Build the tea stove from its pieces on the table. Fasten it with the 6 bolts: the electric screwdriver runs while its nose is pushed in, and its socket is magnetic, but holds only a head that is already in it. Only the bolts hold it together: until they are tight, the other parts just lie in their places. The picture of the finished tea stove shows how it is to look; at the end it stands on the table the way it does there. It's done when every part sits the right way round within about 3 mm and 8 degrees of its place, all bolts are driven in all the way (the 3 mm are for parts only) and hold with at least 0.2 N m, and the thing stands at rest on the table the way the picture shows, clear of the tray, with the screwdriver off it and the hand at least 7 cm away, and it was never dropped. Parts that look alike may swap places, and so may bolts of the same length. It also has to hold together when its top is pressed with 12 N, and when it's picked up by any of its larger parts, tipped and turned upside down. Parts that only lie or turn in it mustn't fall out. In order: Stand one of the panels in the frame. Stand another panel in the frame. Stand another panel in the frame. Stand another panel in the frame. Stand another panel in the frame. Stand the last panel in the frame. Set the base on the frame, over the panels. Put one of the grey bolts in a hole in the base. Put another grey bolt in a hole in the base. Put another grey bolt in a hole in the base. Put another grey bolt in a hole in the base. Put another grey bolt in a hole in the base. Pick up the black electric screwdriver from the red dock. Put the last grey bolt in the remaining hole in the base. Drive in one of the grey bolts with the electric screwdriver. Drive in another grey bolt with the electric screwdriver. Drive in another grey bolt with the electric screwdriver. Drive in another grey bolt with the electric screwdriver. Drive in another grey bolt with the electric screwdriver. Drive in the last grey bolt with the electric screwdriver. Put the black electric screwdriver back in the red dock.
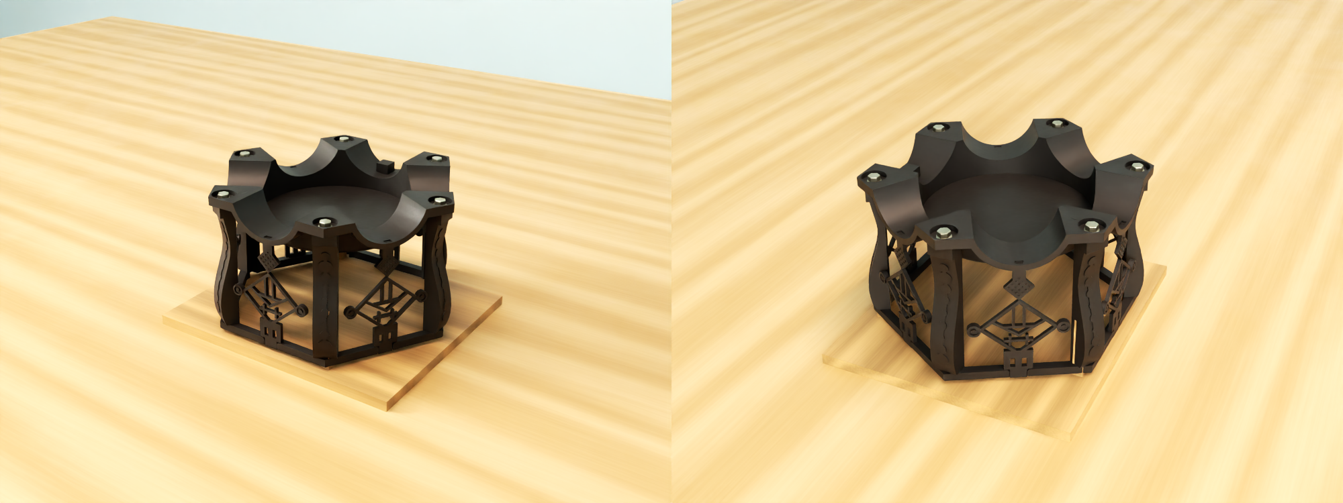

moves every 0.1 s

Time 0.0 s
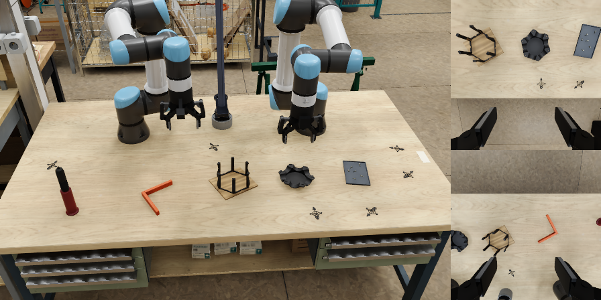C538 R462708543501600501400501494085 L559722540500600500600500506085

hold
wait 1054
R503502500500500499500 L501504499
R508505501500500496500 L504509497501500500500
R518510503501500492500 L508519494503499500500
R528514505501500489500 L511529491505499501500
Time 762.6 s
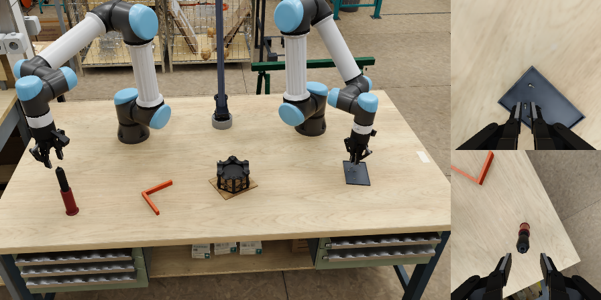C538 R350734533501600500455501411046 L631788596500600500560500420013

L500513501
L499511501
L500508500
L500505500
hold
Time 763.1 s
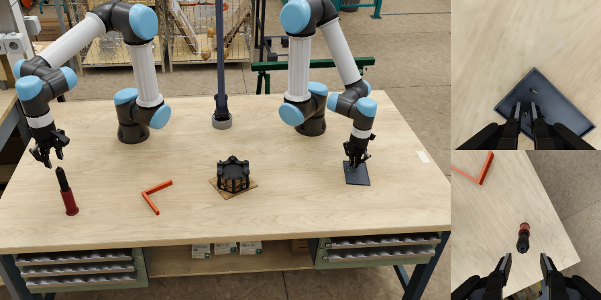C538 R350734533501600500455501411046 L631793596500600500560500420013

L500501500
L500500500500500500493
L500500500
hold
hold
hold
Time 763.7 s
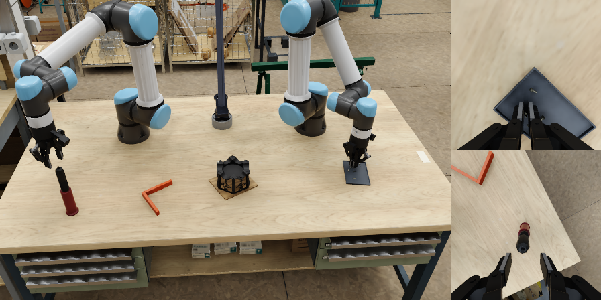C538 R350734533501600500455501411046 L631793596500600500560500420006

L500500500500500500497
L500500500500500500505
hold
hold
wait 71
L500498500
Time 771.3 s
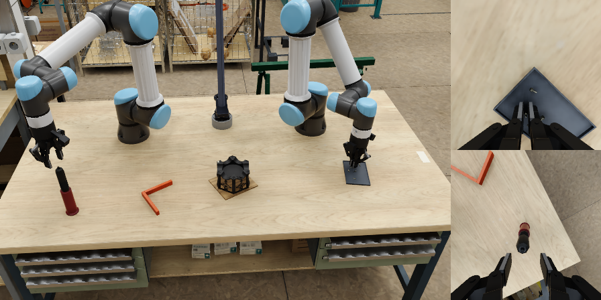C538 R350734533501600500455501411046 L631793596500600500560500420006

L498493500
L493486499501498501500
L480481496503493504500
L468479492505488506500
L459481490508484508500
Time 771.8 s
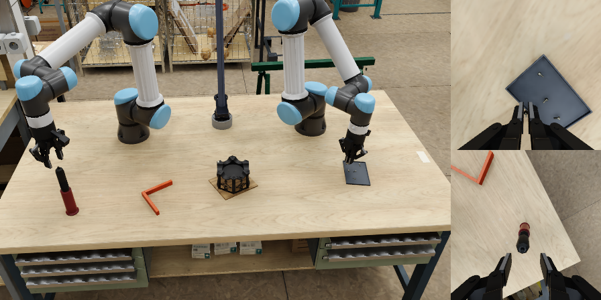C538 R350734533501600500455501411046 L623785594496600504567506426006

L454483489509482510500
L452484488510481510500
L452484488511481509500
L452484489512482509500
L451484489512482509500
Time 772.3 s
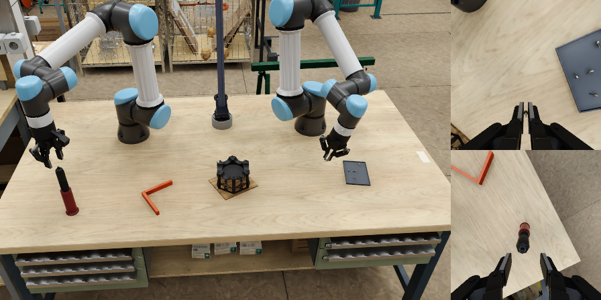C538 R350734533501600500455501411046 L598776588478596518586528456006

L451485488513482508500
L450486488514482508500
L449488488515482507500
L450489487515482507500
L450490488515483506500
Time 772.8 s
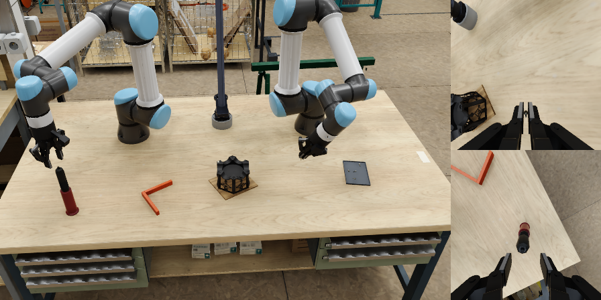C538 R350734533501600500455501411046 L571769582460586531590543495006

L450490488516484506500
L450491487517484505500
L450493487517485504500
L449495488518485504500
L448496489519485504500
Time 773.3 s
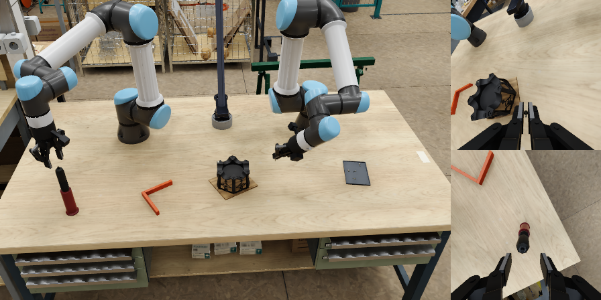C538 R350734533501600500455501411046 L544764575445572542583543534006

L449497489519486504500
L449498488519487503500
L448499488520488502500
L448499488520489502500
L450498487520489502500
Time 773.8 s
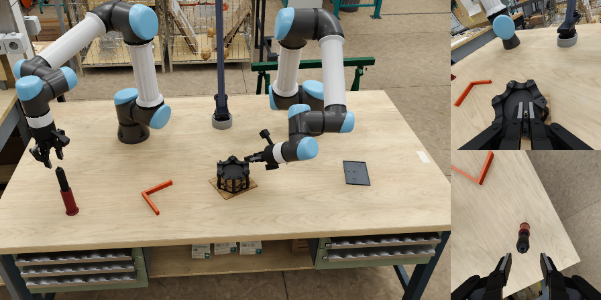C538 R350734533501600500455501411046 L518763570434556551573529562006

L452498487520489501500
L455499488520491501500
L460502489518493501500
L470509491512495501500
L480514494507497501500
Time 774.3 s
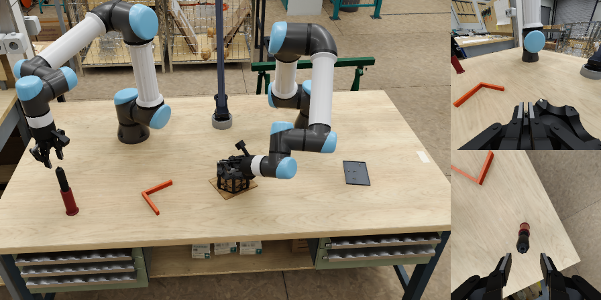C538 R350734533501600500455501411046 L494764564426536557562503579006

L490513497504498501500
L497510499
hold
L500502500
hold
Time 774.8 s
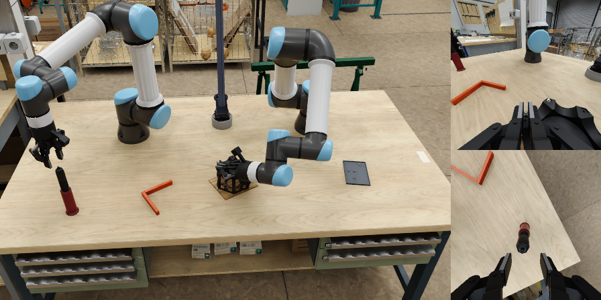C538 R350734533501600500455501411046 L491768563425534556560501580006

hold
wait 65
L499502500
L499505500501500499500
L500505500
L500504500
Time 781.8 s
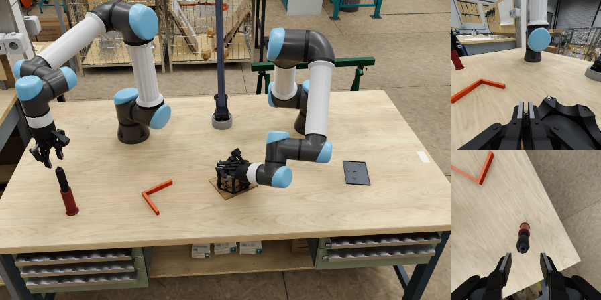C538 R350734533501600500455501411046 L491770563425534557560500580006

L500502499
L499501499
L499501499
L500502500
L500501501
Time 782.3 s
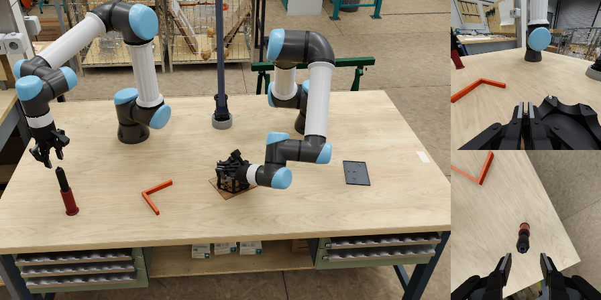C538 R350734533501600500455501411046 L491770563425534557560500580006

hold
hold
L500502500
L501502500
hold
L501502501
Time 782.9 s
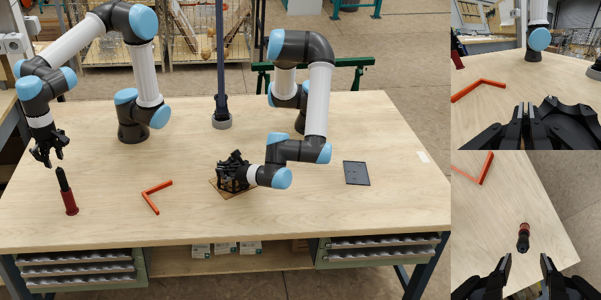C538 R350734533501600500455501411046 L491770563425533557560500580006

hold
hold
hold
hold
L500503500
hold
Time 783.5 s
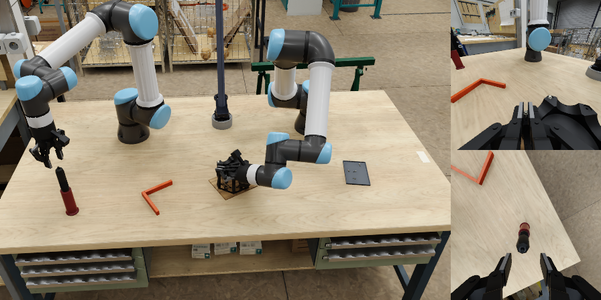C538 R350734533501600500455501411046 L491771563425533557560500580006

hold
hold
hold
hold
hold
hold
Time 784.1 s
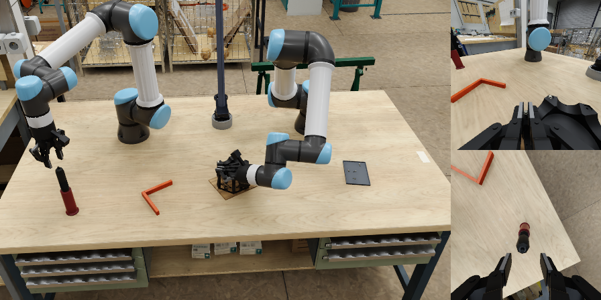C538 R350734533501600500455501411046 L491771563425533557560500580006

hold
hold
hold
hold
hold
hold
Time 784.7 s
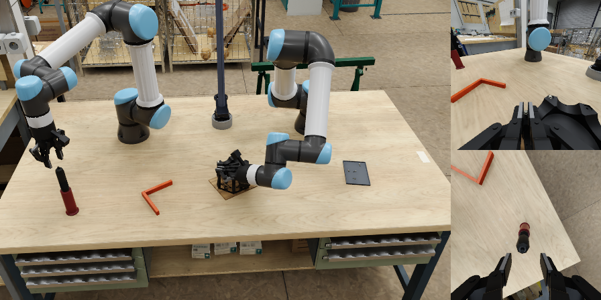C538 R350734533501600500455501411046 L491771563425533557560500580006

hold
hold
hold
hold
hold
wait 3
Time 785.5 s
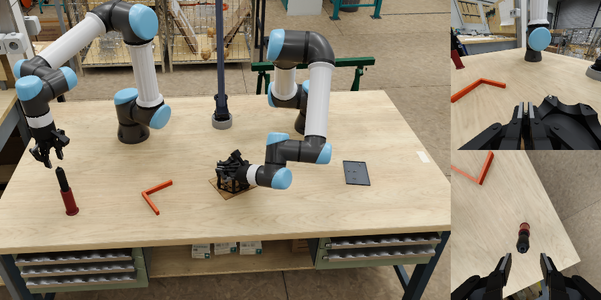C538 R350734533501600500455501411046 L491771563425533557560500580006

hold
hold
hold
hold
hold
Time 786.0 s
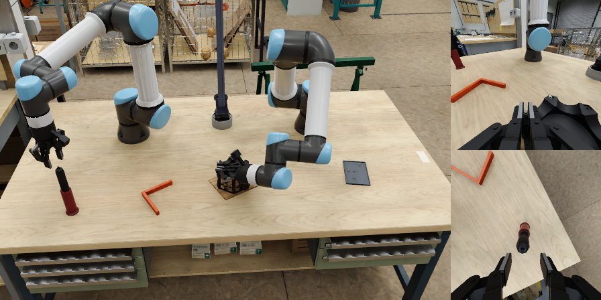C538 R350734533501600500455501411046 L491771563425533557560500580006

hold
hold
hold
hold
hold
hold
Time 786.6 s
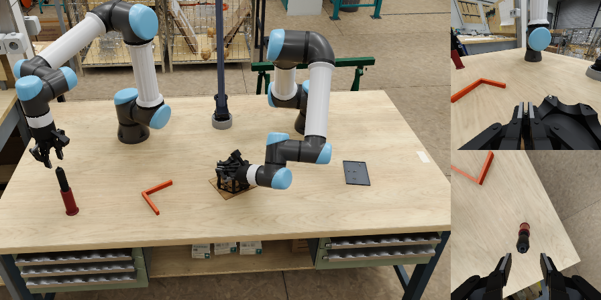C538 R350734533501600500455501411046 L491771563425533557560500580006

hold
hold
hold
hold
hold
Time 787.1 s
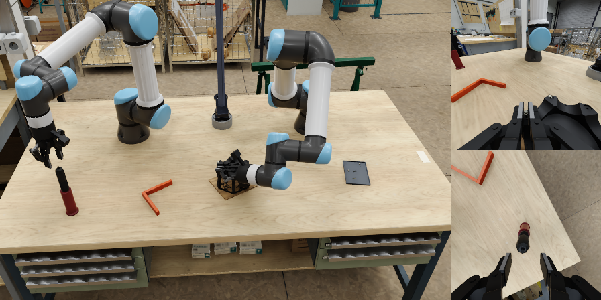C538 R350734533501600500455501411046 L491771563425533557560500580006

hold
hold
hold
hold
hold
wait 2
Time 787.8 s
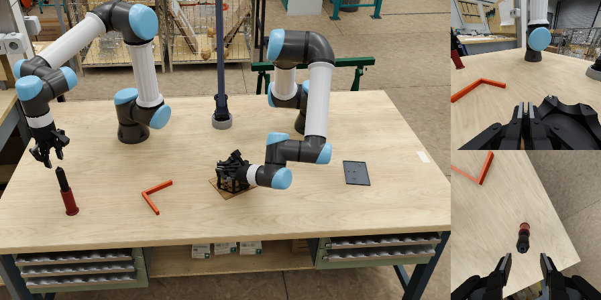C538 R350734533501600500455501411046 L491771563425533557560500580006

hold
hold
hold
hold
hold
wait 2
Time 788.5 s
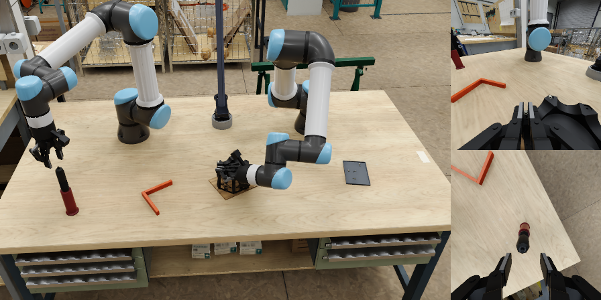C538 R350734533501600500455501411046 L491771563425533557560500580006

hold
hold
hold
hold
L501502501
L502498501
